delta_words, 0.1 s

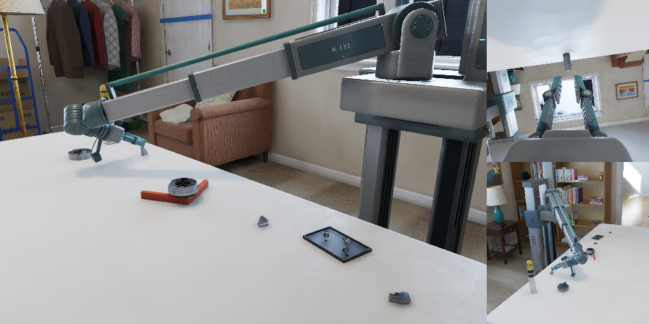R -353 348 1293, 58 46 67, -72 -10 69, 22. Base. Camera 405, 0 31 95, 100 0 0

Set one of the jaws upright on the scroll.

R right 3 up 3 away 3 tipnear 4 cw 9 tipleft 8
